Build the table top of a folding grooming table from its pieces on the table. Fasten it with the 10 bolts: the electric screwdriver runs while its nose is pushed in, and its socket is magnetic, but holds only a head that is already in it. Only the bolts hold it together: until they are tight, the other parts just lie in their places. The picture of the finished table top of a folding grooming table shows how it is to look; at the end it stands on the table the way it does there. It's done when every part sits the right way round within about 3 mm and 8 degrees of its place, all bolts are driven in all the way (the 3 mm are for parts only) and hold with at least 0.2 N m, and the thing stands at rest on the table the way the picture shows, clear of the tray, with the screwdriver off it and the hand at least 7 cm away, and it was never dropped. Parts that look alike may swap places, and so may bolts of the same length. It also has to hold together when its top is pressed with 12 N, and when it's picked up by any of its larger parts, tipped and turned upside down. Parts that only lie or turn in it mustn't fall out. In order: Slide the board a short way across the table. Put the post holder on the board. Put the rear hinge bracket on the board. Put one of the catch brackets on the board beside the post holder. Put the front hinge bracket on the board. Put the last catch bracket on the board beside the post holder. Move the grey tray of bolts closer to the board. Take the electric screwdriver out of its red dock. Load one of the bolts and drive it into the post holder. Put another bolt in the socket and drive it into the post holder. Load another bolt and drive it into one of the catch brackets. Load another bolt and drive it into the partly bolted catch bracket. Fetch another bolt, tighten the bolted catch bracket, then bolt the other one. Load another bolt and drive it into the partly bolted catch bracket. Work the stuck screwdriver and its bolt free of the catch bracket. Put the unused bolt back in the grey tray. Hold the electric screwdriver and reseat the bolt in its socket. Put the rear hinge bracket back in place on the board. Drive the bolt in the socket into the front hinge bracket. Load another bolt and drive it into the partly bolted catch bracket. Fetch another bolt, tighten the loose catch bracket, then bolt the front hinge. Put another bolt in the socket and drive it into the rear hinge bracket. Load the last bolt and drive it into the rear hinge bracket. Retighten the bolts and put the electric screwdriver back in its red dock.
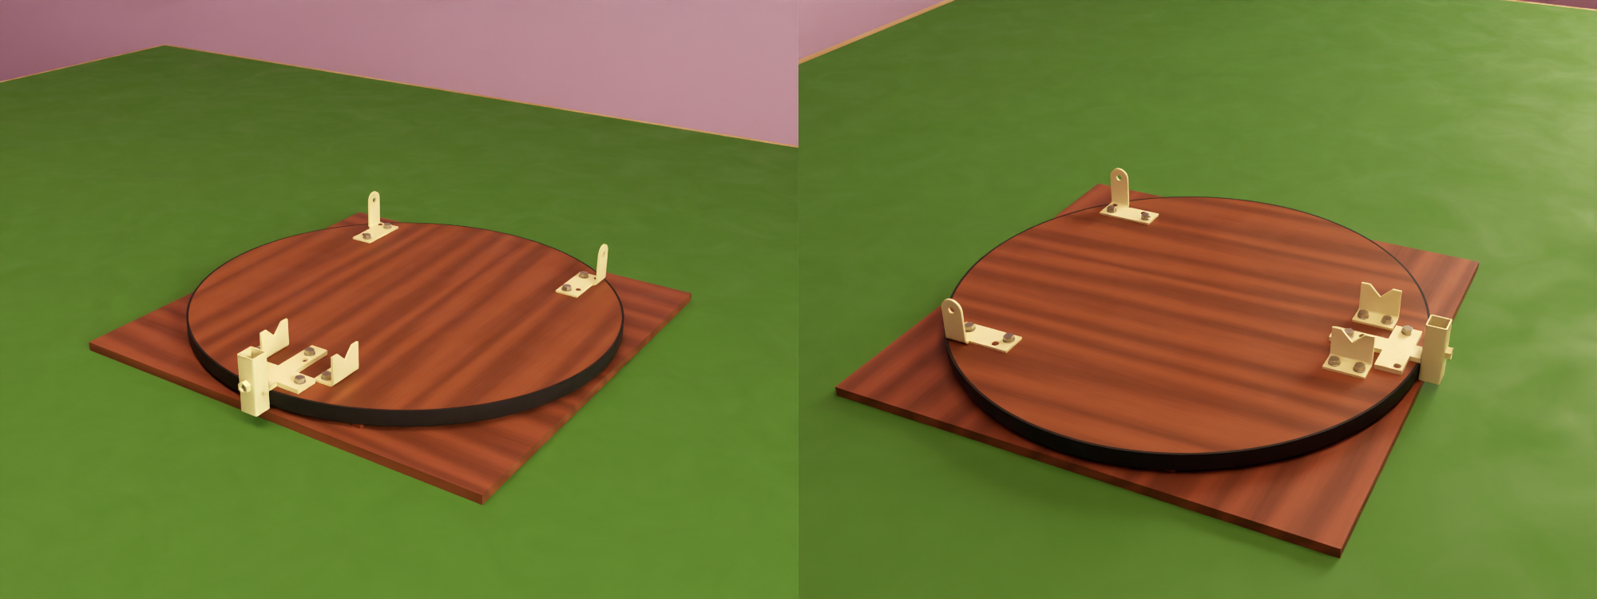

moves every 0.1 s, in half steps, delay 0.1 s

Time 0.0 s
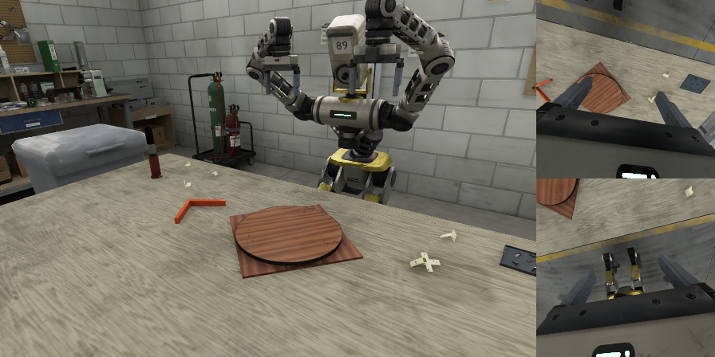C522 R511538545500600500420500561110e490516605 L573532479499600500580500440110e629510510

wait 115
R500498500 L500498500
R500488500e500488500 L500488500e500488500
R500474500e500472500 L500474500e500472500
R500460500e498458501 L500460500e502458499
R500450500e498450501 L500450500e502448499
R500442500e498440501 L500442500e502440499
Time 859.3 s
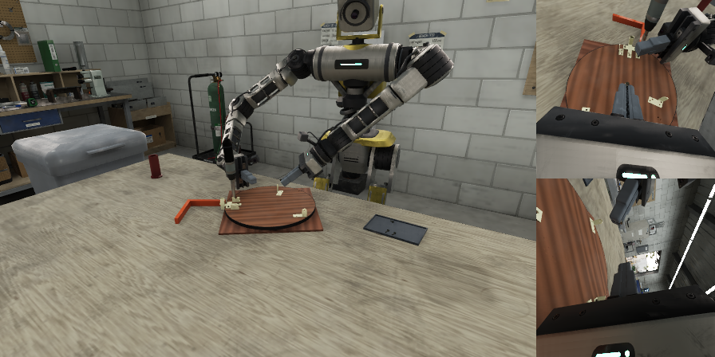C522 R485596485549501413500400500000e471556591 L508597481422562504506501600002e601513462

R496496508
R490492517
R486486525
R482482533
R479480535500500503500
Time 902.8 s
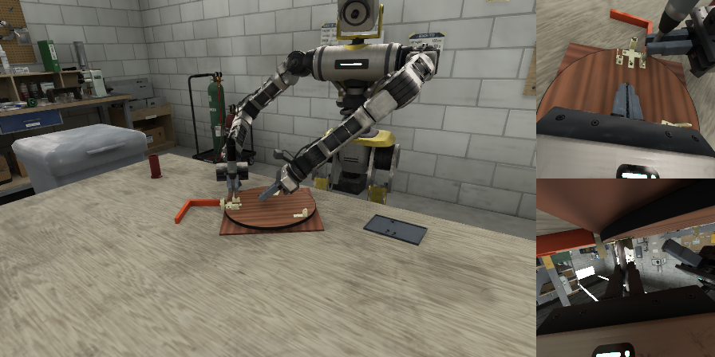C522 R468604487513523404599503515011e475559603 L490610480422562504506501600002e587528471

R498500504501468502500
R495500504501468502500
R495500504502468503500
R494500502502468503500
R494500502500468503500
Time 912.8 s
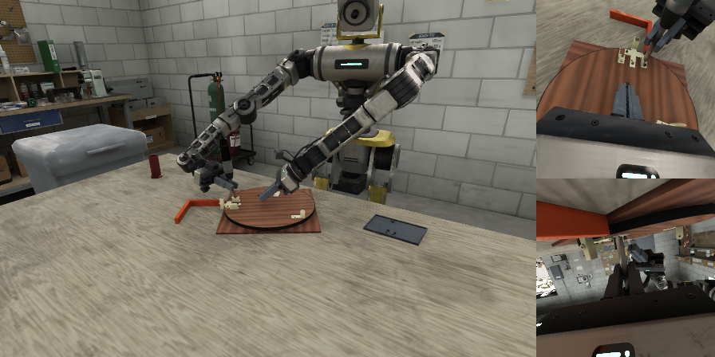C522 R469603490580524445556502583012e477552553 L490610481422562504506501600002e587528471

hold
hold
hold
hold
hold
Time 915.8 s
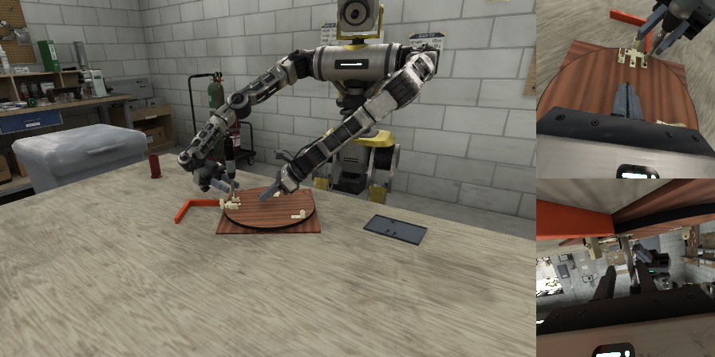C522 R468603489576526440562503579039e470546560 L490610480422562504506501600002e587528471

R494504499509542506500
R492502499509550506500
R493500498505554504500
R497500500504556502500
R500502500503552500500
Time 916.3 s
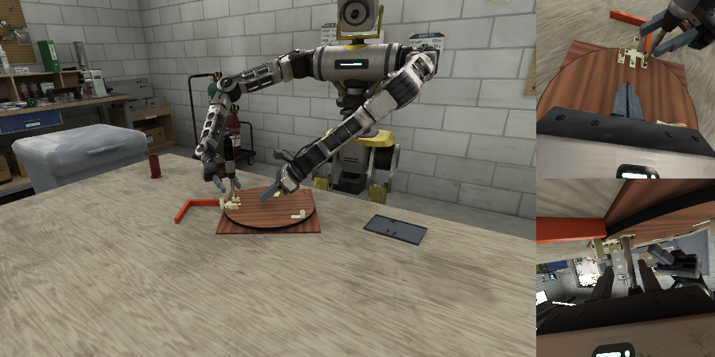C522 R467603488545533417588502548043e460535582 L490610481422562504506501600002e587528471

R497500500500548500500e511524559
R502502499500540500500
R503504500500528500500e523548545
R503502498500518500500
R504498495500514500500
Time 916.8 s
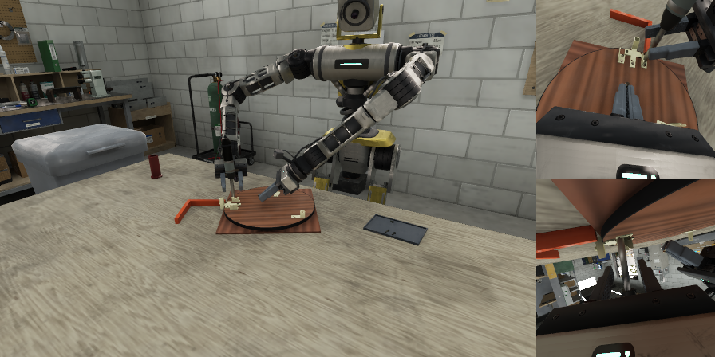C522 R468604488510535407599501511043e464542597 L490610481422562504506501600002e587528471

R497496500500516500500
R496496501498518501500
R494498502498520501500
R496498501500526500500
R494500499500534500500
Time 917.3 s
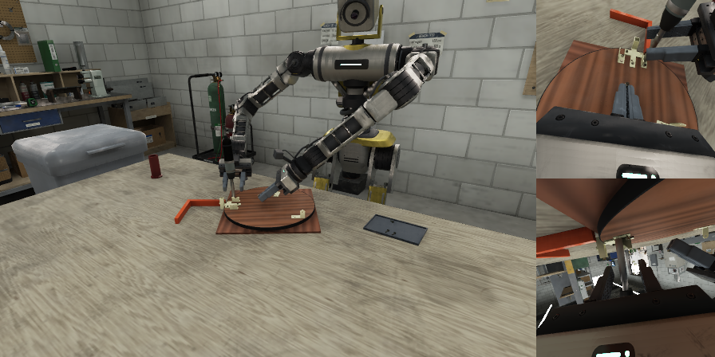C522 R468604488495535406600501496043e477560606 L490610481422562504506501600002e587528471

R493500500498542501500e639602493
R494500502498550501500e655592471
R496498501500554500500e664578450
R497498500500552500500e652556436
R499496498498546501500e625532434
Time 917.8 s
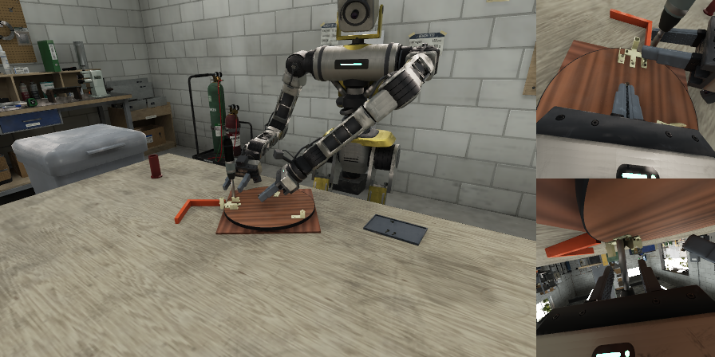C522 R467604488460535415591502458043e513584603 L490610481422562504506501600002e587528471

R500496497498534501500
R502496496498522501500e555506463
R500498497
hold
R500498497499500498500
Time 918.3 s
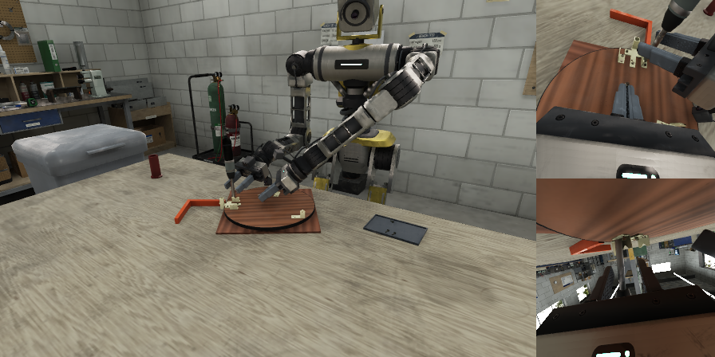C522 R466604489438535429576502435043e533588592 L490610481422562504506501600002e587528471

hold
hold
hold
hold
hold
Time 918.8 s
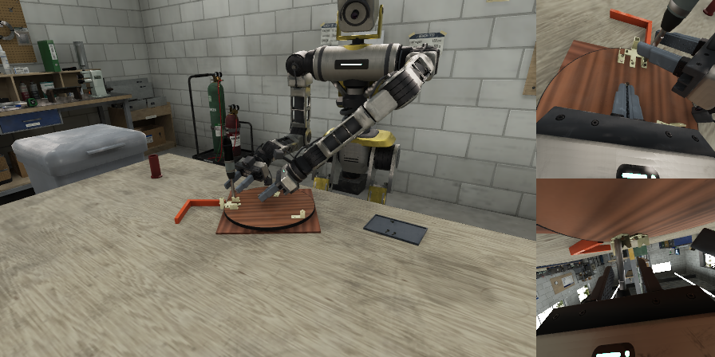C522 R466604488439535429576501435043e533588591 L490610481422562504506501600002e587528471

hold
hold
hold
hold
hold
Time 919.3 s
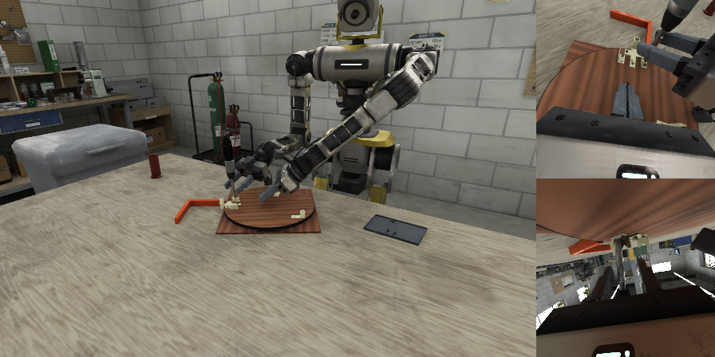C522 R466604488439535429576501435043e533588591 L490610481422562504506501600002e587528471

hold
hold
hold
hold
hold
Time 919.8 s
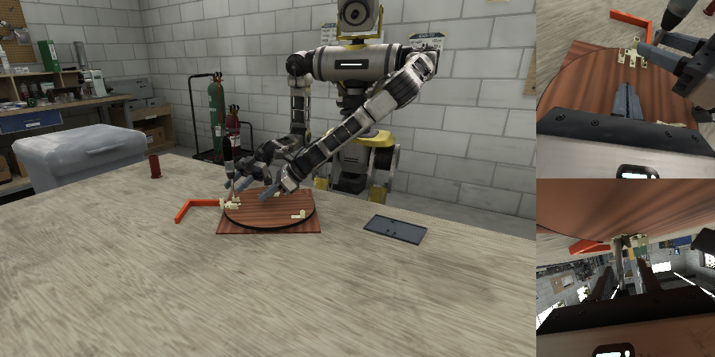C522 R466604488439535429576501435043e533588591 L490610481422562504506501600002e587528471

hold
hold
hold
hold
hold
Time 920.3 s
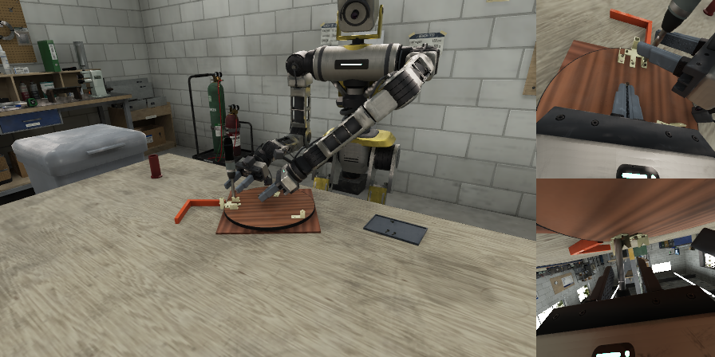C522 R466604488439535429576501435043e533588591 L490610481422562504506501600002e587528471

hold
hold
hold
hold
hold
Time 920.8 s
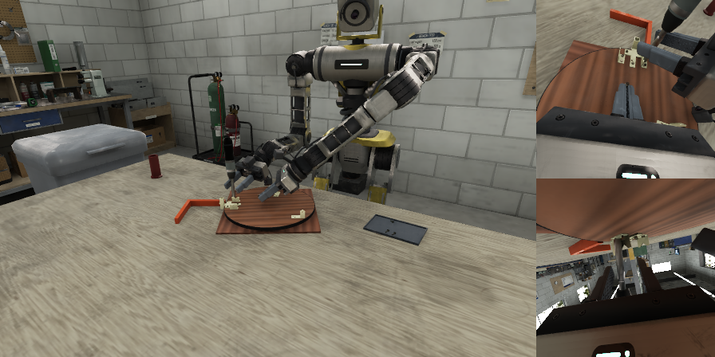C522 R466604488439535429576501435043e533588591 L490610481422562504506501600002e587528471

hold
hold
hold
hold
hold
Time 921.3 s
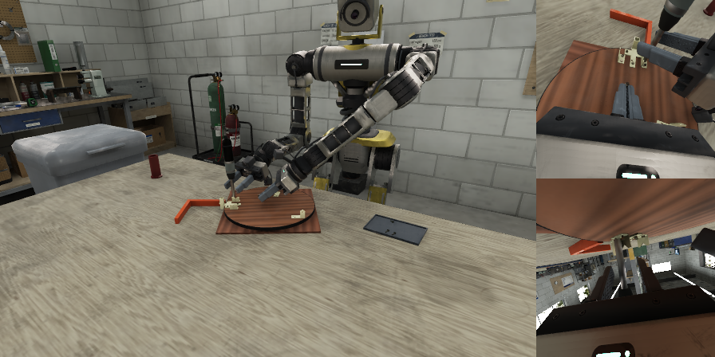C522 R466604488439535429576501435043e533588591 L490610481422562504506501600002e587528471

hold
hold
hold
hold
hold
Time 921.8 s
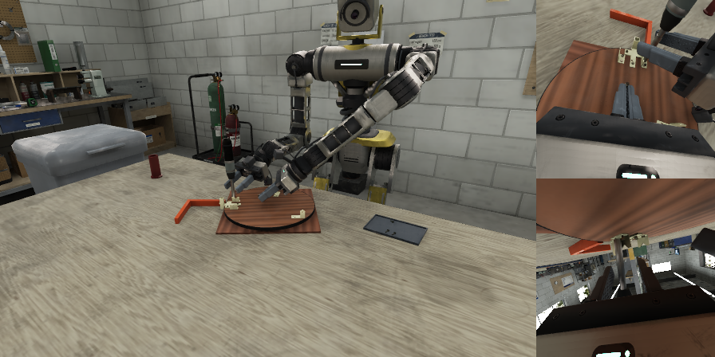C522 R466604488439535429576501435043e533588591 L490610481422562504506501600002e587528471

hold
hold
hold
hold
hold
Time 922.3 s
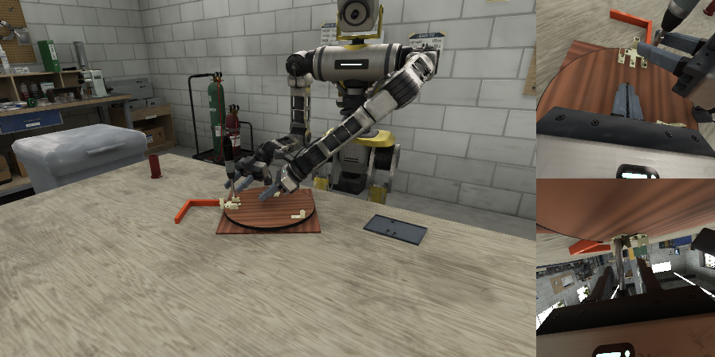C522 R466604488439535429576501435043e533588591 L490610481422562504506501600002e587528471

hold
hold
hold
hold
hold
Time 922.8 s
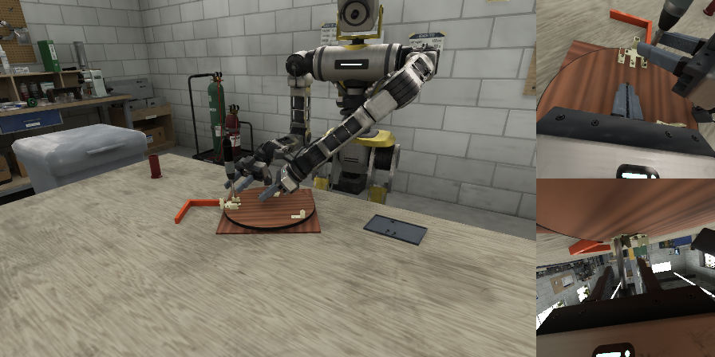C522 R466604488439535429576501435043e533588591 L490610481422562504506501600002e587528471

hold
hold
hold
hold
hold
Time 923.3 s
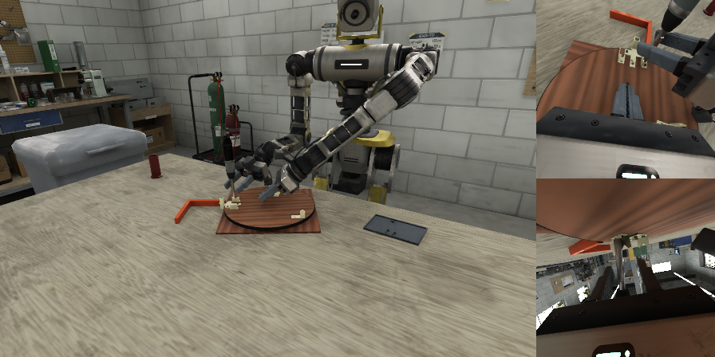C522 R466604488439535429576501435043e533588591 L490610481422562504506501600002e587528471

hold
hold
hold
hold
hold
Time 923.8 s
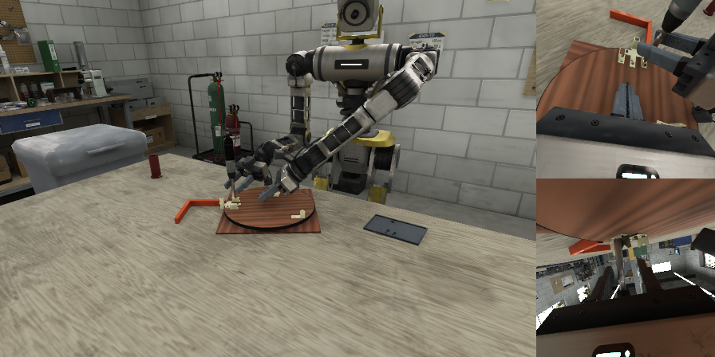C522 R466604488439535429576501435043e533588591 L490610481422562504506501600002e587528471

hold
hold
hold
hold
hold
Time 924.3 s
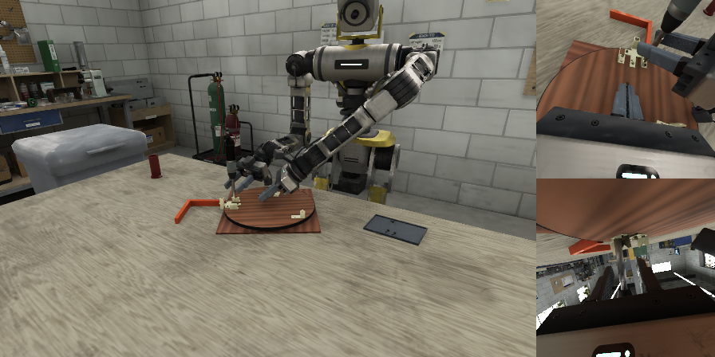C522 R466604488439535429576501435043e533588591 L490610481422562504506501600002e587528471

hold
hold
hold
hold
hold
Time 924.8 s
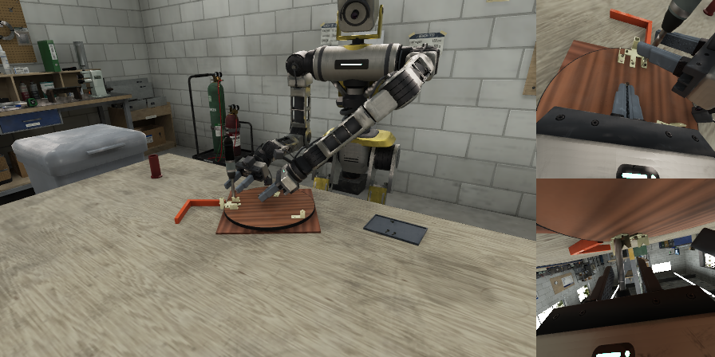C522 R466604488439535429576501435043e533588591 L490610481422562504506501600002e587528471

hold
hold
hold
hold
hold
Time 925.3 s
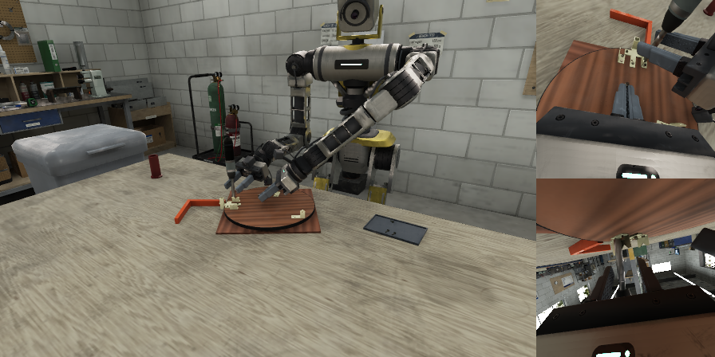C522 R466604488439535429576501435043e533588591 L490610481422562504506501600002e587528471

hold
hold
hold
hold
hold
